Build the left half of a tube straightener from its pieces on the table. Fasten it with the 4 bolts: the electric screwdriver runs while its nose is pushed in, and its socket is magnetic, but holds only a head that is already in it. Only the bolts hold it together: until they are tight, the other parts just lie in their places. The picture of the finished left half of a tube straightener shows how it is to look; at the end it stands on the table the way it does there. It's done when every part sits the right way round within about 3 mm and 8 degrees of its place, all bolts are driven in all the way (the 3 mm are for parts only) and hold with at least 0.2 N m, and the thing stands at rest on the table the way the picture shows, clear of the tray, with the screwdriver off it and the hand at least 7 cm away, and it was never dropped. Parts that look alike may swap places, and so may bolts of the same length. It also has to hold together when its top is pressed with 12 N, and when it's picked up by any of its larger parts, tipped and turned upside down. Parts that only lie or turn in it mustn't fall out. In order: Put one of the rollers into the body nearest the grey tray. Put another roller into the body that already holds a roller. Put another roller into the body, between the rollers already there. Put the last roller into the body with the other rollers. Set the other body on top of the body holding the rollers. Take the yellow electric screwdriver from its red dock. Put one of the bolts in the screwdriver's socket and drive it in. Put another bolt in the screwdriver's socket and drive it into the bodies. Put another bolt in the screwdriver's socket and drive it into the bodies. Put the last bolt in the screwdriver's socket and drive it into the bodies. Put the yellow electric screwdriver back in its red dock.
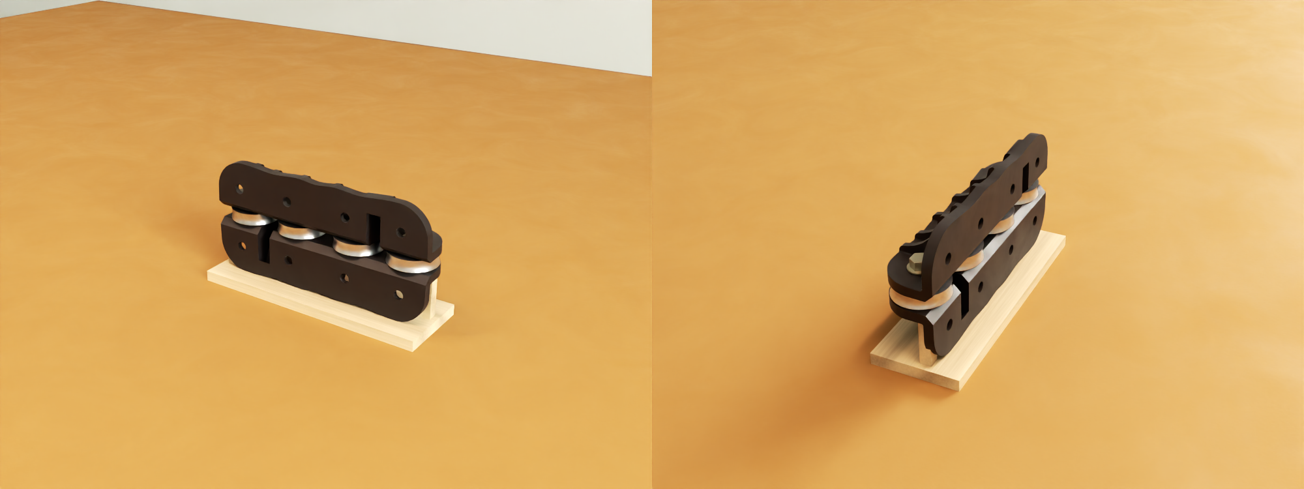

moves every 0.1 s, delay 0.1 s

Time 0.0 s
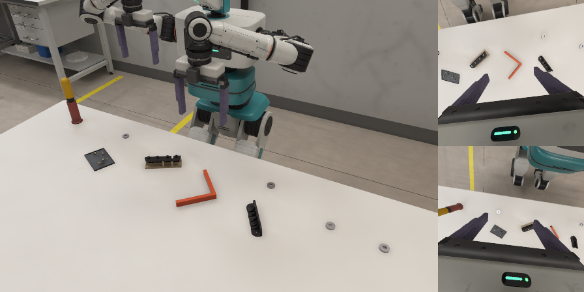C536 R427620549500600500589500454128e377586594 L486632470500600500589500454128e554593489

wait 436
B502500500
B512500500
B526500500
B536500500
B534500500
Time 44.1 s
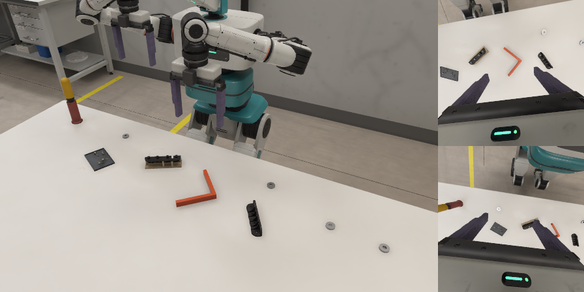C536 R424620543500600499589500454128e375586589 L483632464500600499589500454128e551593484

B521500500
hold
hold
hold
hold
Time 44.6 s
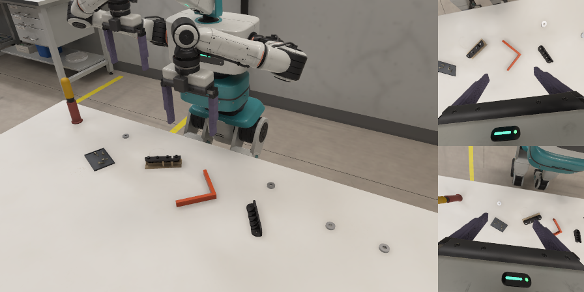C536 R420620536500600500589500454128e370586581 L479632457500600500589500454128e547593476

hold
hold
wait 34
R499502500500500500460 L502501500500499500460
R497510501500501500460e497501508 L508506502500497500460e511499501
R495520503500502500460e494500516 L516513503500495500460e522497502
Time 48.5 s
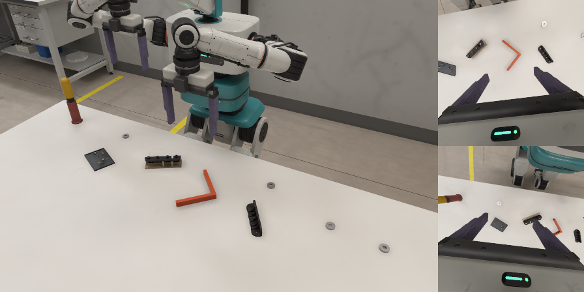C536 R420620536500600500589500454128e370586581 L480632457500600500589500454128e547593476

R491530504500502500460e492500523 L525520505500492500460e533497504
R488539503500503500460e492503526 L532525506500490500460
R487544504500504500464 L535528507500489500467
R488545505500504500500e490520518 L536529507501488500500e539514508
R488545505500504500500 L536529506501488500500
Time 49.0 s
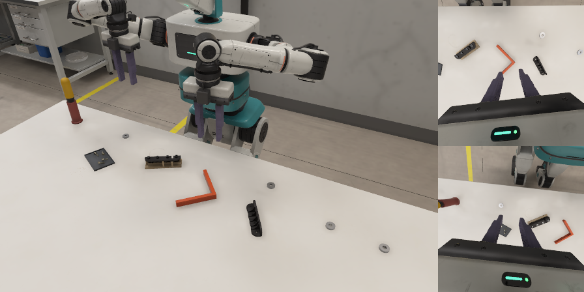C536 R415638538500600500586500449042e366589592 L494644460500600499595499469042e565596478

R487545505499504500500 L537529507501488500500
R487545504499504500500 L537531507501488500500
R487546504500504500500 L538531507500488500500
R486546505500504500500 L538531507500488499500
R486545506500503500500 L537530507500488499500
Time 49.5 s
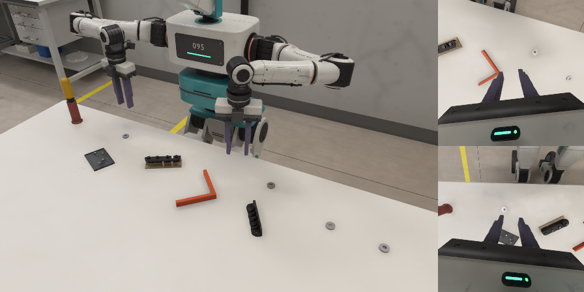C536 R408664541500600500582500443042e362602600 L514661464500600500600500492042e586604486

R489541505499503500500 L536531507501488500500
R492537503 L536531506501488500500
R493533501500502500500 L533530505500489499500
R494529501 L528529504500491499500
R497525501 L520528503500494500500
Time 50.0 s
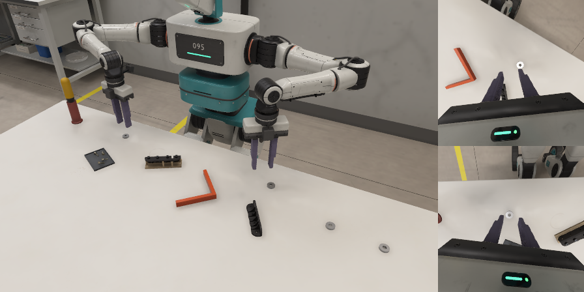C536 R402686543501600500579499439042e360611606 L534678467500600500599500515042e602612499

R499521500 L514527503500496500500
R499516499 L507526501
R500511500e500500498 L503523500500499500500
R500506500 L501517500
L501512500
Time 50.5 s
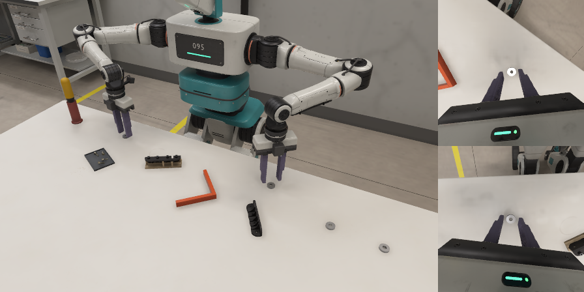C536 R401697543501600500579500438042e360615605 L541693468500600500598499522042e606614504

hold
hold
hold
L500500500
hold
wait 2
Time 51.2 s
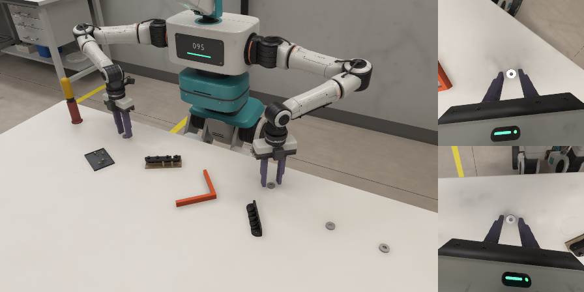C536 R401697543500600500579499438042e360614605 L541696468500600500598500522042e606615504

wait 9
R500501500 L500501500
R500503501 L501504499
R500505501 L501506499
R500506501 L500506500
R499505500500501501500 L500505500
hold
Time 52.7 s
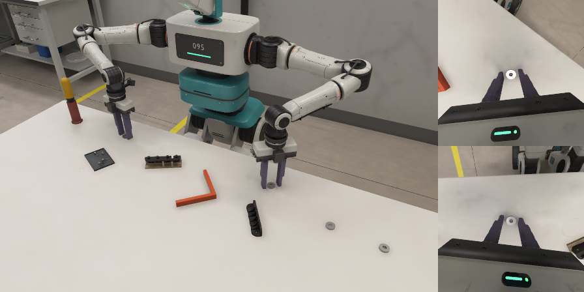C536 R401699543500600500579500438042e360615605 L541698468500600500598500522042e606615503

R500500500500500500500
R500500500500500500474 L500500500500500500474
hold
hold
hold
hold
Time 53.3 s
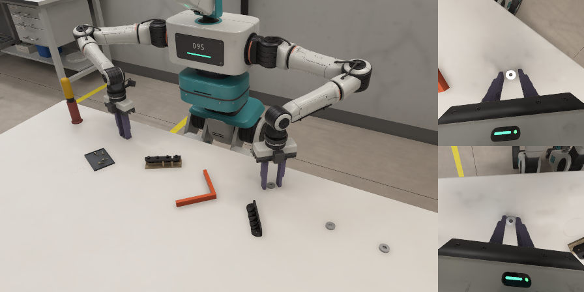C536 R401699543500600500578500438026e360615605 L541699468500600500598500522026e606615503

hold
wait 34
R500499500
R500491500
R501481499
R504471494499501501500
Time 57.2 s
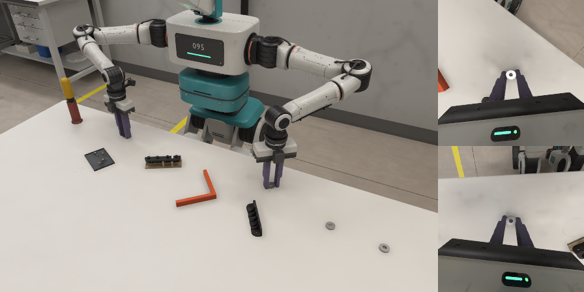C536 R401698543500600500578500438026e360615605 L541699468500600500598499522026e606615503

R509465488498503502500
R517470477496507503500
R524479468495510505500
R527489463494511506500
R528496462494511506500e516492444
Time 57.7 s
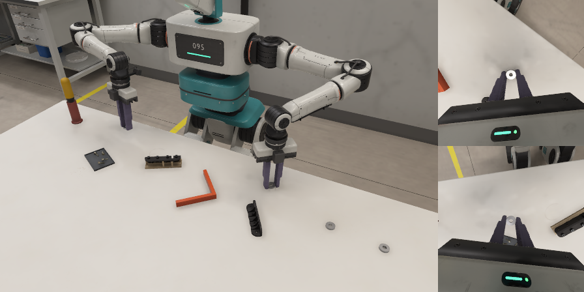C536 R408682534494600494572500430026e362609593 L541699468501600500598499522026e606615503

R529500461493511506500
R529502461493511507500
R529503462494511507500
R528501463495511507500
R525500466495511507500
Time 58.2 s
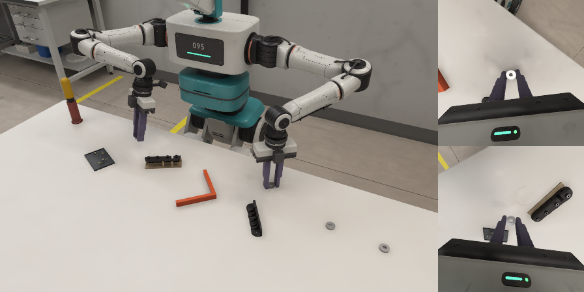C536 R423682512478597486555500416026e375607562 L541699468500600500598499522026e606615503

R522501469495509507500
R517505475496507505500
R512510482498505504500
R505511491499502502500
R501510497
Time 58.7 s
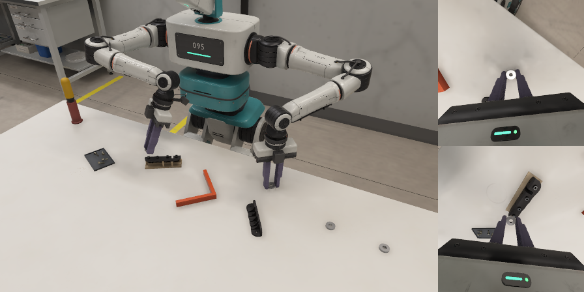C536 R434685497464592485540501408026e395609543 L541699468500600500598500522026e606615503

R499506500
hold
R500500500
hold
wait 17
R500502500
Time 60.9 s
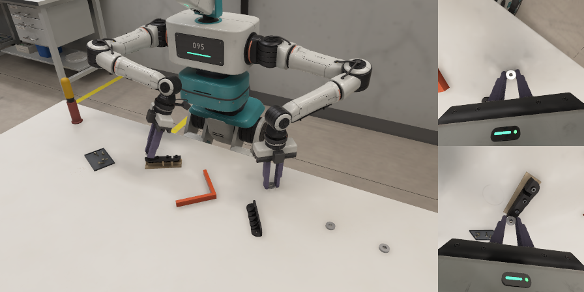C536 R434687496465592485540500409026e394610543 L541699468500600500598500522026e606615503

R500505499500501500500
R500506498
R499504499
R498502499
R498501499
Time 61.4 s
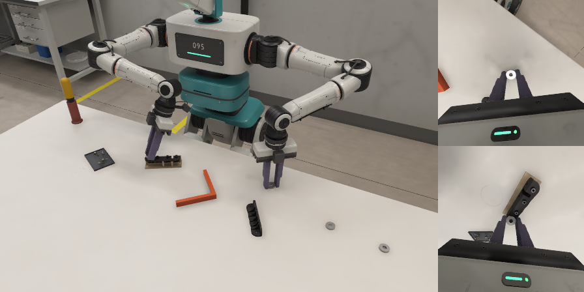C536 R434689496465592485540500408026e395611543 L541699468500600500598500522026e606615503

R498501499500500499500
R497501499501500497500
R497501499503500492500
R499501499506500487500
R500501500507500484500
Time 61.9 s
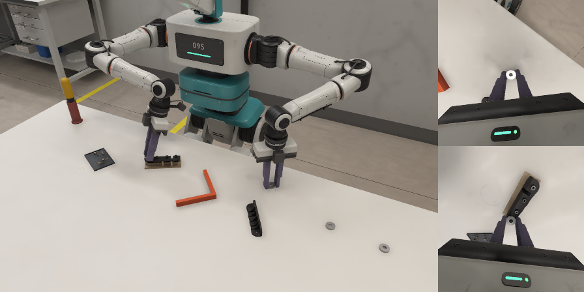C536 R433689495473595488539500408026e392612545 L541699468500600500598500522026e606615503

R500501500507500484500
R501502500506500486500
R501504499504500489500
R501503500502500493500
hold
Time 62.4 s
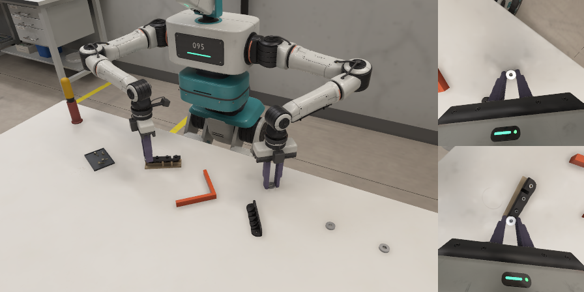C536 R433691495498600499539500408026e384616551 L541699468500600500598500522026e606615503

R500501500
hold
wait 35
R500501500500500500515
R500501500500500500512
hold
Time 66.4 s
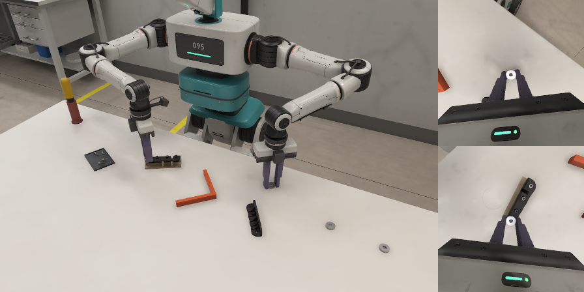C536 R433691495499600499539500408026e384617552 L541699468500600500598500522026e606615503

hold
hold
hold
R500499500 L500498500
R501490500 L500490501
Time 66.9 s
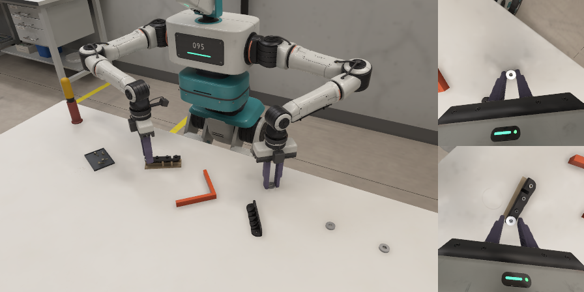C536 R433691495499600499539500408038e384617552 L541699468500600500598499522026e606615503

R498479501 L498479502500499500500
R489471505 L492469504501497500500
R479471511 L483464507502494500500
R466480517 L470471512504489501500
R458489522 L459481516506484502500
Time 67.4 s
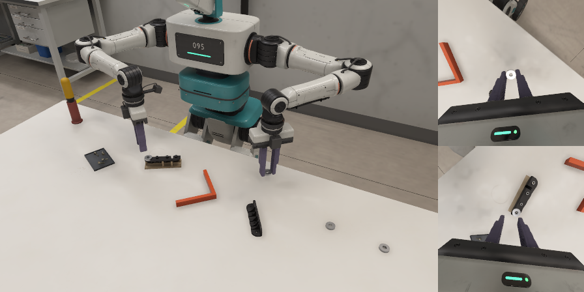C536 R427678499499600499540499408038e380611555 L536684470500600502596500529026e605613502

R455493525 L453491518506482503500e475494474
R456494526 L452498518506482504500
R457494525501500500500 L452502519506482504500
R457494524 L452503518505481505500e474500481
R459493522 L452502518504481505500
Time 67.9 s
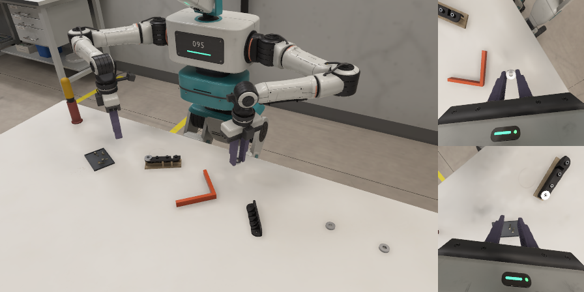C536 R402675512500600499540499408038e367609576 L510681480492599512580499560026e591612489

R463495519 L452501518504482506500
R469497516 L451501517504482506500e473502485
R475497513500500500500 L450501516504481506500
R482498509 L450500516503481506500
R489498506 L450500515503482507500e469502489
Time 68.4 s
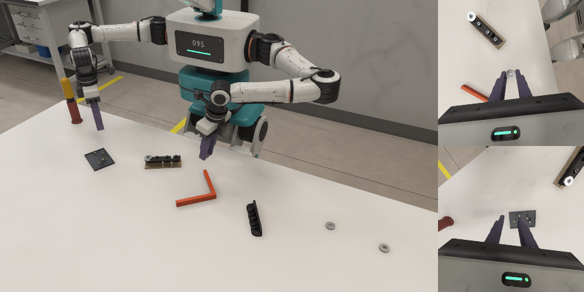C536 R385672522500600499540499408038e362609593 L483682490478597514554500584026e575612479

R495499503 L454501514502483507500
L460502514502485506500
L468506512501488505500
L477510507501491504500
L489511503500495502500e492504498
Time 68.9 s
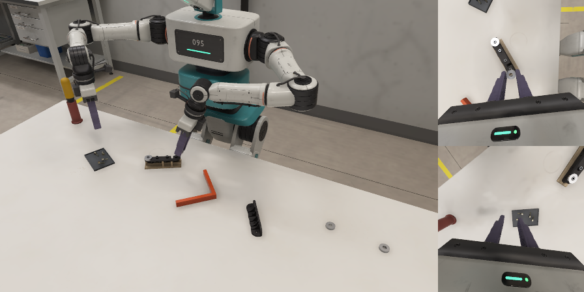C536 R383672523500600499540499408038e361608595 L461684497466593509529501596026e559615475

L498509501
L500504500
hold
hold
L501501500
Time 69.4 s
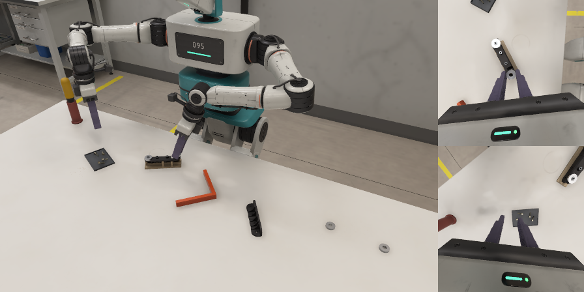C536 R383672523500600499540499408038e361610595 L459687497464593508526502596026e557616474

hold
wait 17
L499501500
L499502500
L499503500
L500503500
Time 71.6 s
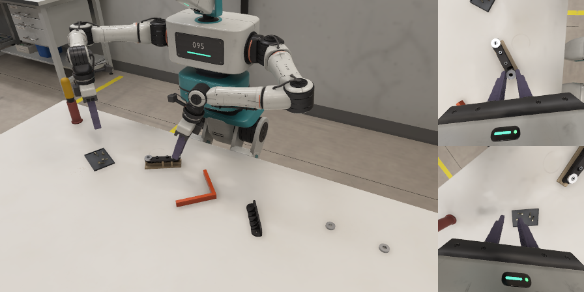C536 R383672523500600499540499408038e361610595 L459687497464593508527502596026e556617474

L500502500
L499501500
L498500501500500499500
L498500501499500497500
L498500500498500493500
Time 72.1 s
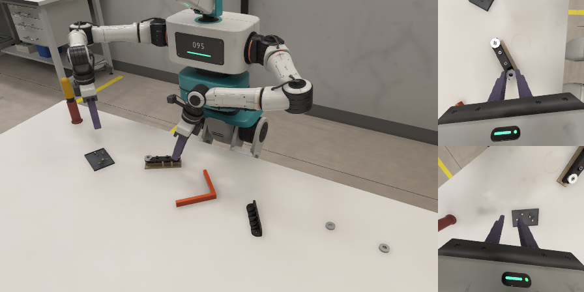C536 R383672523500600499540499408038e361610595 L459688498466594508527501596026e555617474

L498501500497500488500
L498501500495500484500
L499501500494500483500
L500502500495500484500
L502504500496500488500
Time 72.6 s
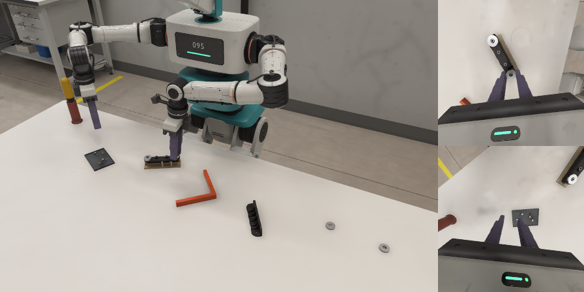C536 R383672523500600499540499408038e361610595 L458689498491600501527502596026e538612473

L502503500498500492500
L501502499
hold
hold
hold
